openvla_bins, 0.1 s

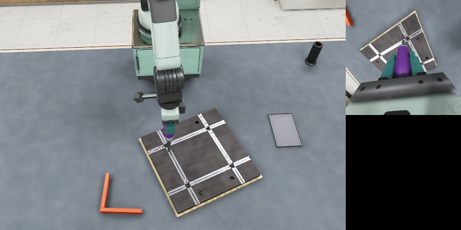R -11 32 1073, 0 58 81, -9 -81 58, 34. Camera 1071, 0 -58 -81

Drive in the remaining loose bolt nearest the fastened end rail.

128 128 128 128 128 128 66
